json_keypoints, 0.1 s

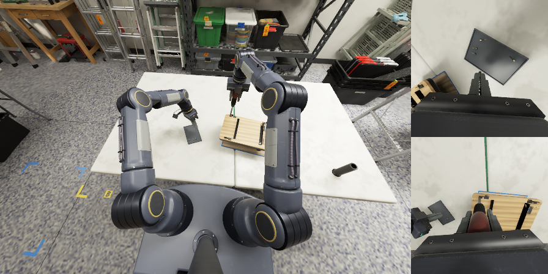R 649 -100 247, 0 1 -100, 0 -100 -1, 35. L 566 123 65, -24 -34 -91, 67 62 -41, 2. Base. Camera 42 7 797, 52 5 -85, 10 -100 0
{"right": {"points": [649.4, -101.7, 366.6, 649.2, -73.1, 246.9, 649.0, -127.8, 246.3]}, "left": {"points": [594.3, 164.2, 174.4, 573.2, 129.5, 61.0, 558.7, 116.2, 69.8]}, "base": [0.0, 0.0, 0.000]}

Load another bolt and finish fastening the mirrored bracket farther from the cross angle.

{"right": {"points": [649.4, -101.6, 361.9, 648.6, -90.0, 242.1, 648.5, -110.3, 241.8]}, "left": {"points": [588.6, 172.4, 174.3, 559.9, 123.4, 68.1, 551.7, 108.7, 79.0]}, "base": [0.0, 0.1, 0.000]}
